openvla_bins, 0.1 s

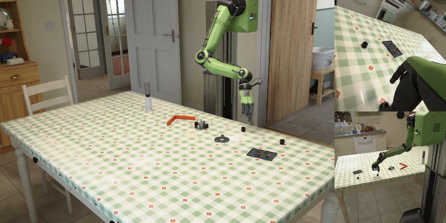R 425 26 1761, 6 94 33, -12 33 -93, 40, tips 15 9 124, 15 84 126, 6 44 74, -10 40 66. Base. Camera 686, -5 -95 -32

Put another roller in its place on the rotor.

120 128 129 128 131 130 106 128 128 128 128 128 128 128 128 128 128 128 128 128 128 128
